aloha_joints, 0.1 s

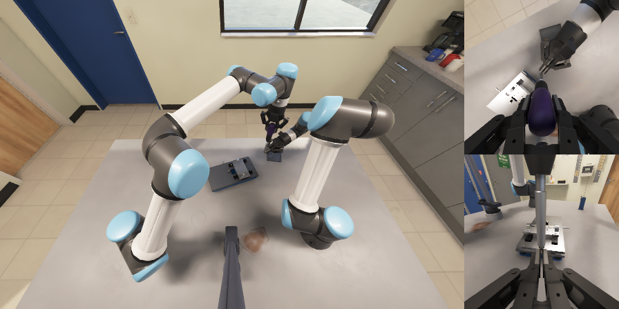R joints -15 31 102 62 47 14, 500 -228 872, -48 84 -24, 87 49 -1, 3. L joints 45 38 45 83 90 21, 490 -210 1068, -1 0 -100, -41 -91 0, 34. Camera -86 -1 1616, 60 -1 -80, -1 -100 0
[0.793, 0.663, 0.780, 1.446, 1.564, 0.375, 0.40, -0.265, 0.538, 1.779, 1.088, 0.814, 0.242, 0.03]

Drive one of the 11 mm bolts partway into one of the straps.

[0.793, 0.662, 0.778, 1.444, 1.564, 0.377, 0.29, -0.265, 0.537, 1.774, 1.081, 0.813, 0.242, 0.00]
